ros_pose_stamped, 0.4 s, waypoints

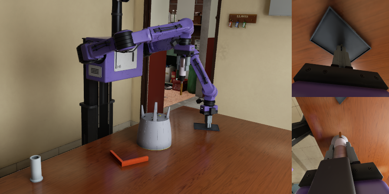R 499 35 377, 0 0 -100, 100 2 0, 36. L 576 246 20, 6 -4 -100, 48 88 0, 3. Base. Camera 1288 -1297 619, -59 77 -26, 79 62 4
right_pose: {position: {x: 0.4995, y: 0.0353, z: 0.3769}, orientation: {x: 0.699, y: 0.715, z: -0.001, w: 0.002}}
right_gripper: {position: 0.0355}
left_pose: {position: {x: 0.5760, y: 0.2464, z: 0.0199}, orientation: {x: 0.248, y: 0.968, z: -0.009, w: 0.035}}
left_gripper: {position: 0.0025}
base: {forward: 0.0000, left: 0.0000, turn_left: 0.000}

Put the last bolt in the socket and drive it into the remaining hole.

right_pose: {position: {x: 0.4989, y: 0.0353, z: 0.3783}, orientation: {x: 0.699, y: 0.715, z: -0.003, w: 0.001}}
right_gripper: {position: 0.0256}
left_pose: {position: {x: 0.5676, y: 0.2300, z: 0.0561}, orientation: {x: 0.178, y: 0.982, z: -0.058, w: -0.024}}
left_gripper: {position: 0.0053}
base: {forward: 0.0000, left: 0.0000, turn_left: -0.001}
